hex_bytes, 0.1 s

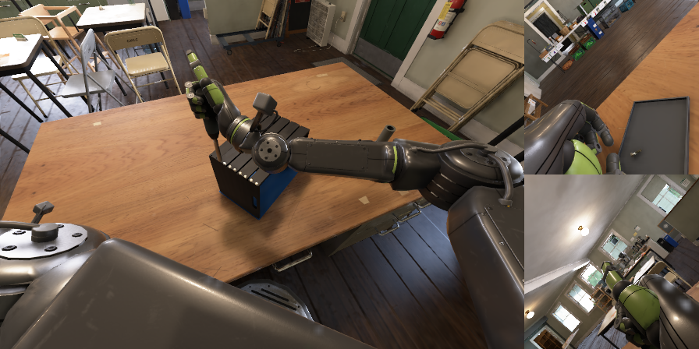R -171 208 340, -99 -12 0, 2 -19 98, 0, tips 64 95 80, 22 34 63, 6 32 58, -12 29 54, -28 42 70. L -618 571 115, -17 99 -1, 98 17 9, 2, tips 17 -34 106, 18 -59 108, 6 -43 74, -10 -40 66, -22 -39 59. Base. Camera 608, 0 80 59, 100 0 0

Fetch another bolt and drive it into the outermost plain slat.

83880D809800800800FFF80080080080080080080080080080080080080080080083D8078638007F1812FAA800800800800800800800800800800800800800800800800800800
